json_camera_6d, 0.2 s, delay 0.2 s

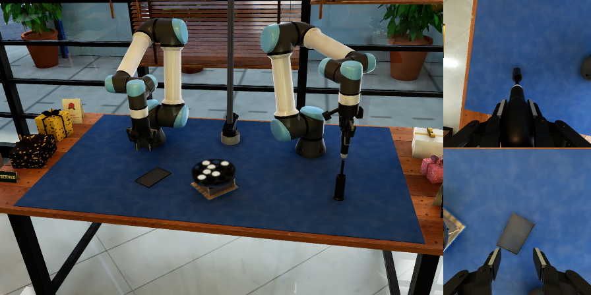R -342 -8 1911, 4 87 49, -98 -6 18, 52. L 484 -42 1690, 6 86 50, -7 -49 87, 34. Camera 1867, -4 -87 -49
{"right": {"position": [-0.342, -0.008, 1.911], "rotation": [-0.189, 0.484, -0.855, -0.981, -0.059, 0.183], "gripper": 0.052}, "left": {"position": [0.484, -0.042, 1.690], "rotation": [-0.996, 0.089, -0.028, -0.069, -0.495, 0.866], "gripper": 0.034}}

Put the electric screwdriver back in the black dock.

{"right": {"position": [-0.342, -0.008, 1.911], "rotation": [-0.189, 0.484, -0.855, -0.981, -0.059, 0.183], "gripper": 0.052}, "left": {"position": [0.487, 0.013, 1.720], "rotation": [-0.996, 0.090, -0.027, -0.069, -0.498, 0.864], "gripper": 0.024}}
